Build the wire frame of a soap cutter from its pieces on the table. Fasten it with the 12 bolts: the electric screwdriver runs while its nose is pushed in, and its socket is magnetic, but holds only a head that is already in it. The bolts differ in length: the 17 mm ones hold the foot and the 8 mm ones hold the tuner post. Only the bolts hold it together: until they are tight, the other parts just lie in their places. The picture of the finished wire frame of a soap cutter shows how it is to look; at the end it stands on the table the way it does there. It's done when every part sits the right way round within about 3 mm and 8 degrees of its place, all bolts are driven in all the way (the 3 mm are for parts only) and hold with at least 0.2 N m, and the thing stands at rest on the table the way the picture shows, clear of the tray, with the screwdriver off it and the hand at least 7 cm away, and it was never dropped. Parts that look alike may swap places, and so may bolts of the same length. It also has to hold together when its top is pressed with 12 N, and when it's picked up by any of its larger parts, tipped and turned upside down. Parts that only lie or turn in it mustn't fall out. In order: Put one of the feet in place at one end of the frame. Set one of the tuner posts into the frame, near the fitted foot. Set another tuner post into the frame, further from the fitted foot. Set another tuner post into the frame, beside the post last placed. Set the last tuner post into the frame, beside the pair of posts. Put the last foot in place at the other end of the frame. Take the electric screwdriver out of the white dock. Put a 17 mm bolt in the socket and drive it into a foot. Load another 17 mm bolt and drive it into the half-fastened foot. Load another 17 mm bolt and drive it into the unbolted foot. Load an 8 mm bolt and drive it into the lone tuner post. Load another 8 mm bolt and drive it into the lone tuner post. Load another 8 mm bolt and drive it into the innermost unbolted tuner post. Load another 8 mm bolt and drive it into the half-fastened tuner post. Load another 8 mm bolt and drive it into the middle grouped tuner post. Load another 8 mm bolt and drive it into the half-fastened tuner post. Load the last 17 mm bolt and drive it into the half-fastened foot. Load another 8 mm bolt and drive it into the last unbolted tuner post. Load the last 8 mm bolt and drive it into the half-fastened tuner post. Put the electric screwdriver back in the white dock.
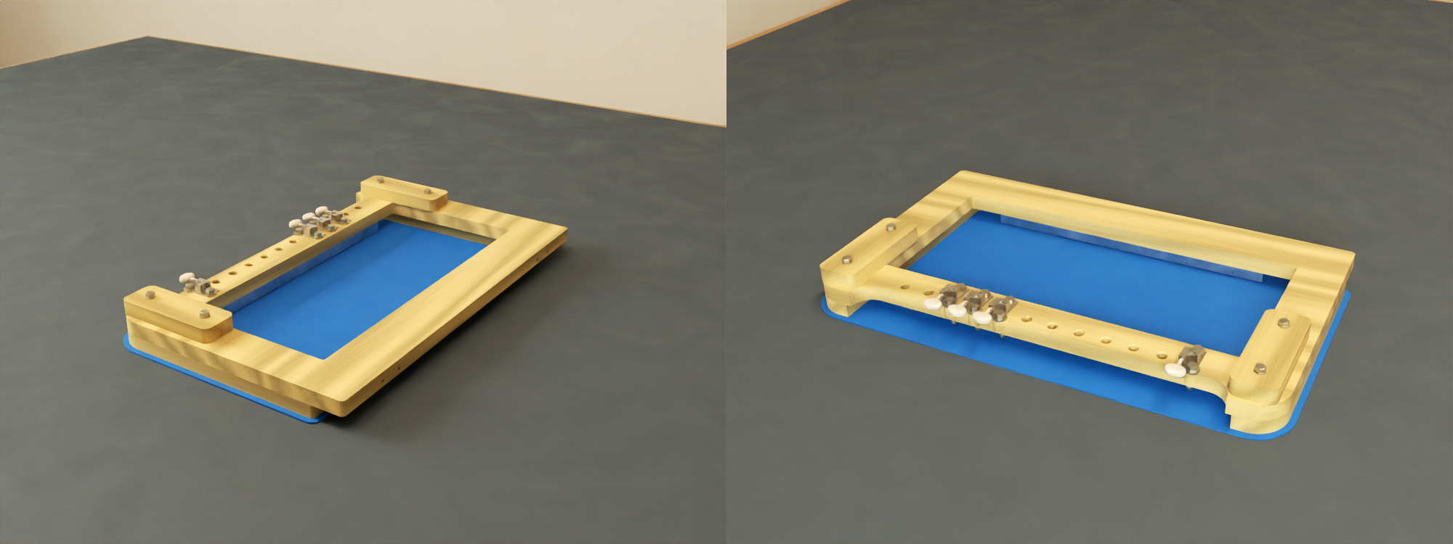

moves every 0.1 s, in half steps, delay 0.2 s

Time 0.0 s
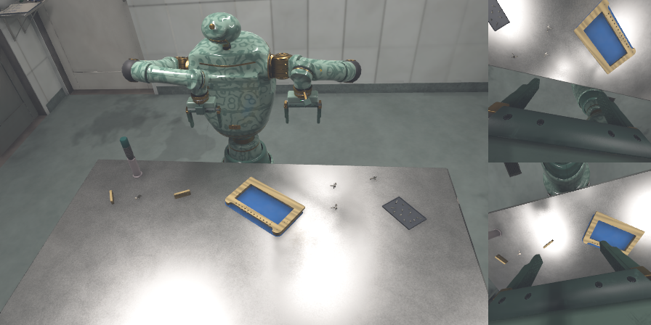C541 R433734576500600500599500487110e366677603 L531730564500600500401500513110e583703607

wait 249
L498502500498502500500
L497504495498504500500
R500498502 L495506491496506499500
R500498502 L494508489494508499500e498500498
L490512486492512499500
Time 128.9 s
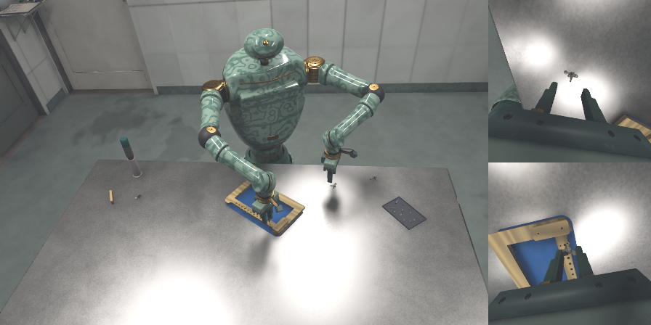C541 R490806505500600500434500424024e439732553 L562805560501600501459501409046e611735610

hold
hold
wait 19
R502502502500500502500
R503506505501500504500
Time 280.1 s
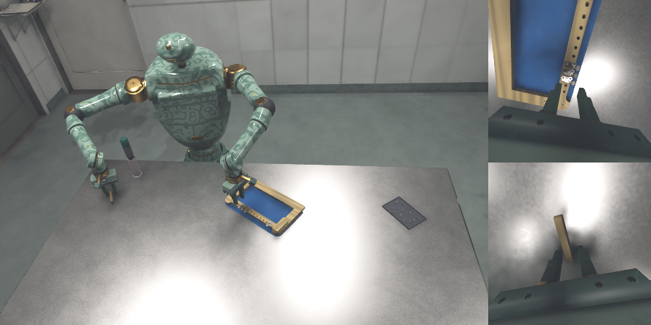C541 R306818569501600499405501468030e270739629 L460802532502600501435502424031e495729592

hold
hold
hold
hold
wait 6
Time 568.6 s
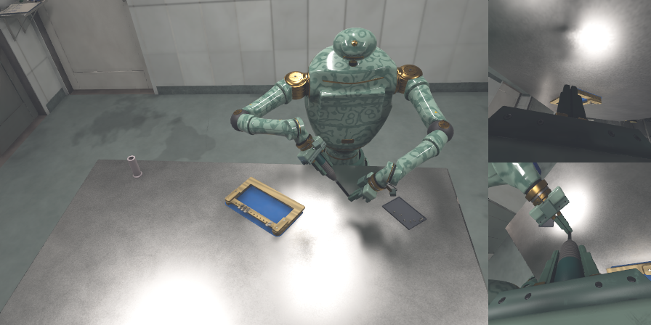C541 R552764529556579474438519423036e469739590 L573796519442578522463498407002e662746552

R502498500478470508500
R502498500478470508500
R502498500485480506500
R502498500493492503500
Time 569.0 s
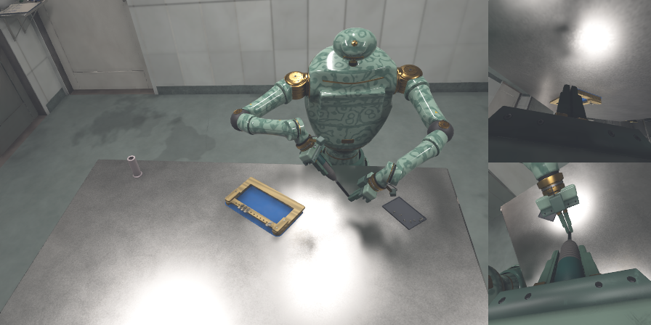C541 R552764529556579475458501409036e469739589 L573796519442578522463498407002e662746552

hold
hold
hold
hold
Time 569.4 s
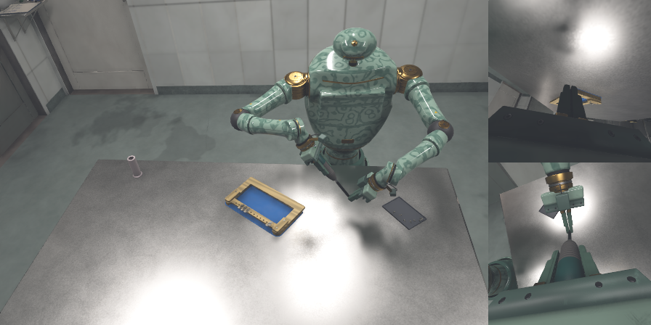C541 R552764529556579475467494406036e469738589 L573796519442578521463498407002e662746552

Re503520496
hold
hold
R502496502
hold
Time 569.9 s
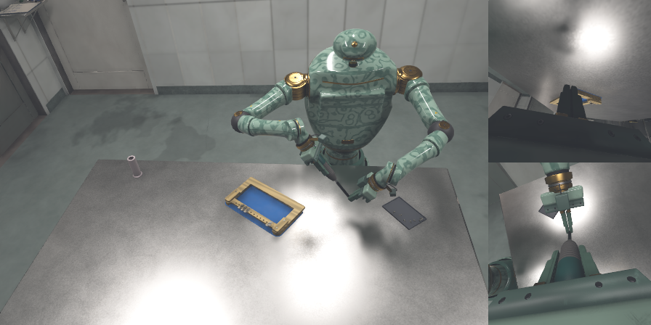C541 R552764528556579475466494406036e469741589 L573796518442578522463498407002e662747552

hold
hold
hold
hold
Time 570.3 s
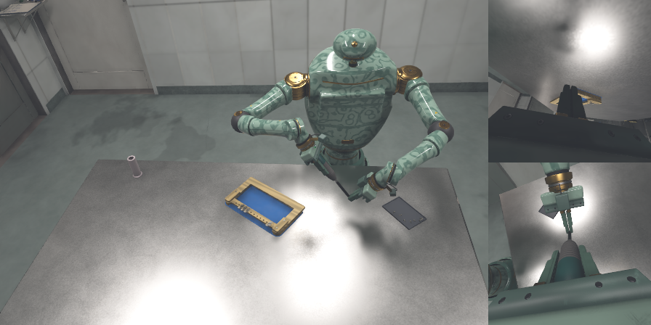C541 R552764529556579475466494406036e469741589 L573796519441578522463498407002e662746552

hold
hold
hold
hold
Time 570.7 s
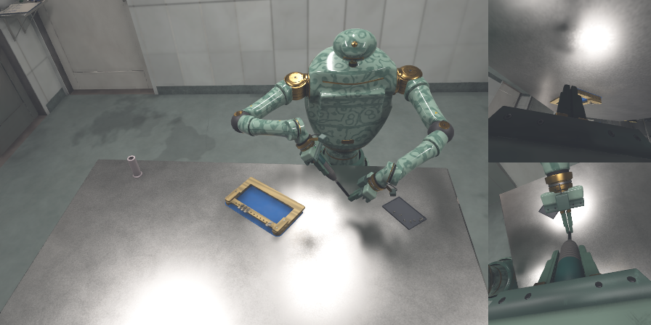C541 R552764529556579475466494406036e469741589 L573796519441578522463498407002e662746552

L500500502500500500514
hold
hold
hold
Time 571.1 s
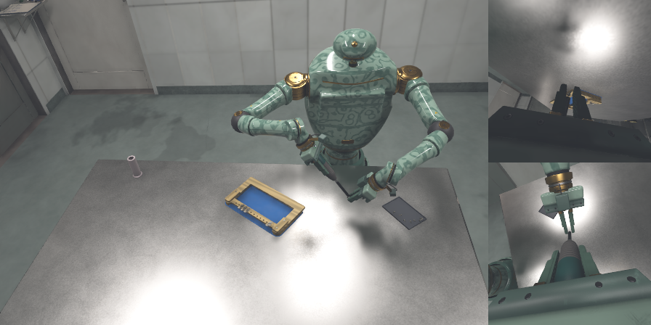C541 R552764529556579475466494406036e469741589 L573796519442578522463498407016e662746552

hold
R500494502 L502496500
R497490504
R493488505 L504492499
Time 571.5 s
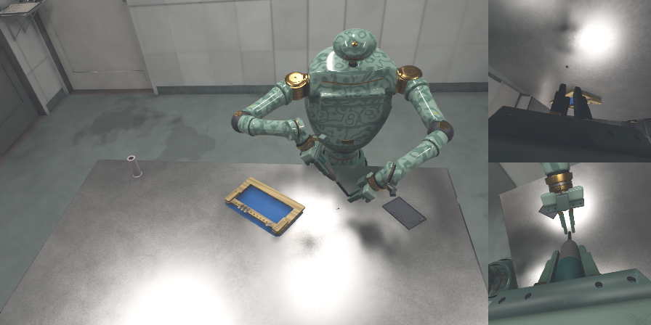C541 R552764529556579475466494406036e469741589 L573796519441578522463498407016e662747552

R491486507 L509490497502498498495
R481484505500500502500 L513490498505492495500
R469484501501500504500 L517494497510486491500
R453488492506500511500 L519498497514476488500
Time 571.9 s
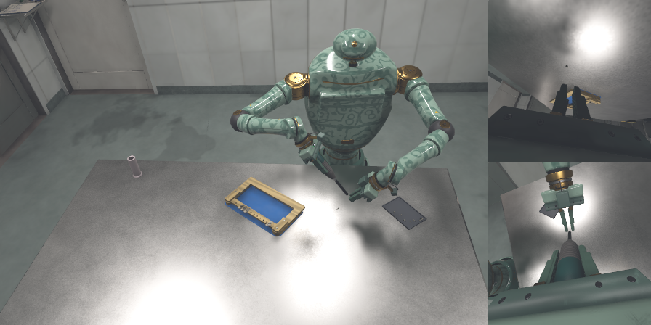C541 R551762529556579475466494406036e469740589 L575795518442578522464499407011e663746552

R437496479507500517500 L521502497519468485500
R420502468510500522500 L523506498523462482500
R407506462512500526500 L523508498526458480500
R400508457513500531500 L522508500524456480500
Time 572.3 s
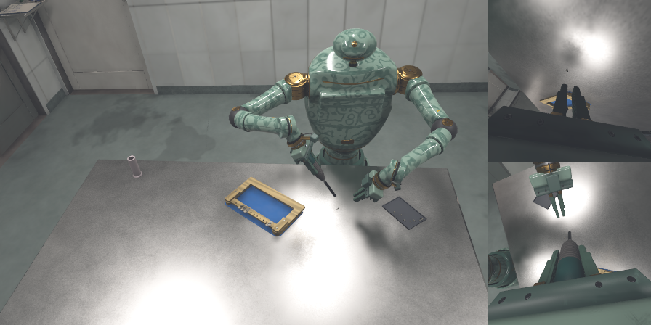C541 R539761526548585479467495406035e467736591 L579795517445581520484513402011e665744552

R396510456513500533500 L524506500524456480500
R394510456513500533500 L527506498523456482500
R394512458513500533500 L525508496521454481500e506484501
R402512459513502531500 L525508496519454481500
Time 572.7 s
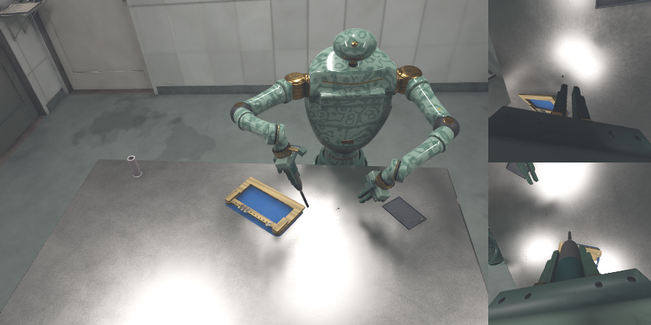C541 R518764516528595488468497405036e470729587 L584797516451585518519531407011e667742552

R413512465511502528500 L525506498519454481500
R432516472508500522500 L525508498519454481500
R448518481505500517500 L523506498519452481500
R469518489502500511500 L525506498517452483500
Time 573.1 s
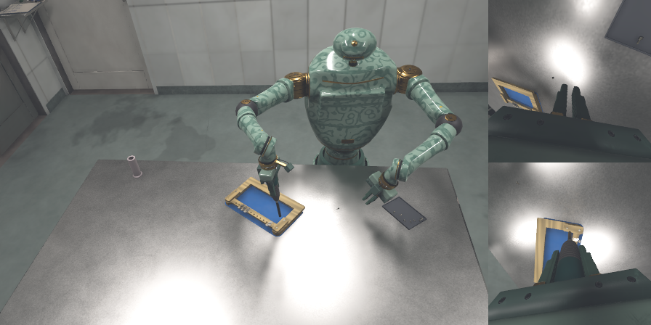C541 R498768508508600497468499405036e477722581 L589799515458589516554539425011e668739552

R487516494501500506500 L527506498517452483500
R494512497 L527508498517452483500
R498506500 L527508498515450482500
R500502502 L525506498513450484500
